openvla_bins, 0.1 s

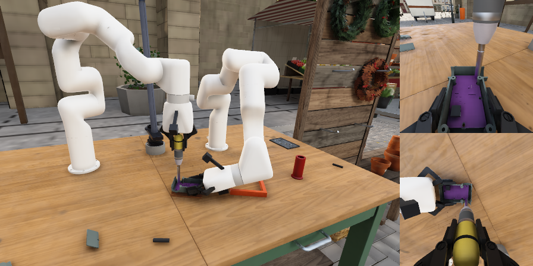R -76 36 781, -3 94 34, -100 -5 5, 31. L -24 190 805, -95 27 19, 10 -33 94, 62. Camera 480, 3 -94 -33

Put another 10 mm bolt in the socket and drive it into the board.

128 124 127 128 128 128 0 128 128 128 128 128 128 150
